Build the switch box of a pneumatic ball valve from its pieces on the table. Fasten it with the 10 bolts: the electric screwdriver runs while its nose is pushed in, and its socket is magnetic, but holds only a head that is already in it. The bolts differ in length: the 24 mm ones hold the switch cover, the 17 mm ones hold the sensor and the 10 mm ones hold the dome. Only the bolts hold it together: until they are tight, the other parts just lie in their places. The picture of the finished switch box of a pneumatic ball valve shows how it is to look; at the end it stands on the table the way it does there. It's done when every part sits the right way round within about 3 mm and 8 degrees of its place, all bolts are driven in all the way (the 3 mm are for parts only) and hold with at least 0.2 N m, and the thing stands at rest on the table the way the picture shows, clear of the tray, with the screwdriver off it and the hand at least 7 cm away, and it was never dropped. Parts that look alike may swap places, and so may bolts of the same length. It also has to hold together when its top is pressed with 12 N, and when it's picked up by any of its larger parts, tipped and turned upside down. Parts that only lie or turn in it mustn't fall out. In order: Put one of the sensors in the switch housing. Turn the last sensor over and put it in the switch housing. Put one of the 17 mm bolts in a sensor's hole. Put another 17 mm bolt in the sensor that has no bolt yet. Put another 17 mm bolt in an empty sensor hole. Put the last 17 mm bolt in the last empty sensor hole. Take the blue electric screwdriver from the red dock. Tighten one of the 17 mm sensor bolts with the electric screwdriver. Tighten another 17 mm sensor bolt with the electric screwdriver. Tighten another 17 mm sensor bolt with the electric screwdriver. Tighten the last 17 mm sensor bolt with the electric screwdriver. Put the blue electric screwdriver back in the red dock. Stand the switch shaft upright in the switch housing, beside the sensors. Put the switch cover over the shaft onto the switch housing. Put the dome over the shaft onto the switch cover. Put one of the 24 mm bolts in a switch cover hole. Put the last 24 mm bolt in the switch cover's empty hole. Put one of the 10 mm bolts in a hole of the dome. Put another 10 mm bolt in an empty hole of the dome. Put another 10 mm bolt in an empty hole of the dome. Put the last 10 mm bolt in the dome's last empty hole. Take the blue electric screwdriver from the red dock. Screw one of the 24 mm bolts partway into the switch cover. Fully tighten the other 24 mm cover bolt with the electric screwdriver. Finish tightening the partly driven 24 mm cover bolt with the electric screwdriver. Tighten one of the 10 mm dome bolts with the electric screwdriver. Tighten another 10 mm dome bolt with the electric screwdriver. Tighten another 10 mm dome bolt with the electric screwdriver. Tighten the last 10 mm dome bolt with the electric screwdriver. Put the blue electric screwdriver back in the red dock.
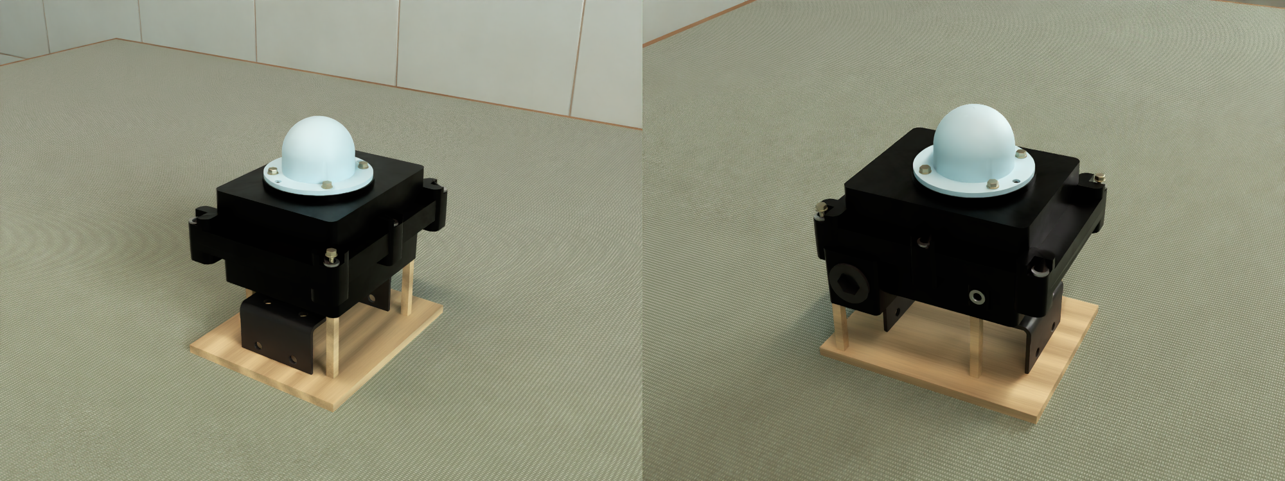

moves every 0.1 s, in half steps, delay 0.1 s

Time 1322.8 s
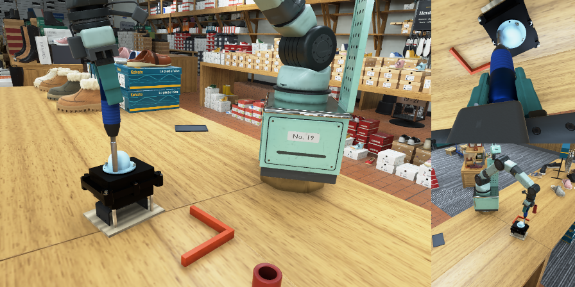C518 R453525395517598510451500587034e503437435

hold
hold
hold
hold
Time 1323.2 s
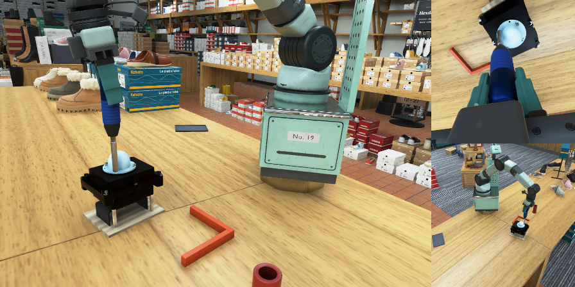C518 R453525395517598510451500587034e503437435

hold
hold
hold
hold
